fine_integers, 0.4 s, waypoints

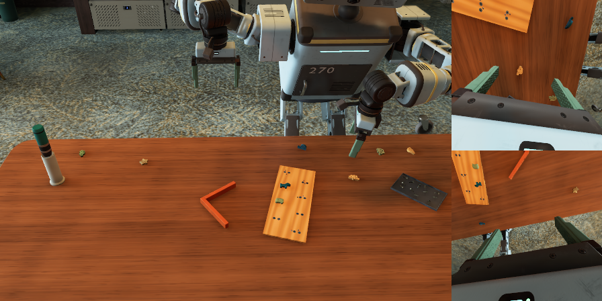R 402 -451 318, 0 0 -100, 0 -100 0, 110. L 477 -18 144, -7 -13 -99, -96 26 3, 110. Base. Camera 1445 -440 893, -78 1 -63, 2 100 0
40237,-45068,31849,31410,-6,-23,11000,47676,-1848,14399,18288,-23902,890,11000,0,0,0

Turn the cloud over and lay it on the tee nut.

40235,-45058,31966,31404,-3,-5,11000,49409,774,14319,18137,-25617,36,11000,1,0,0
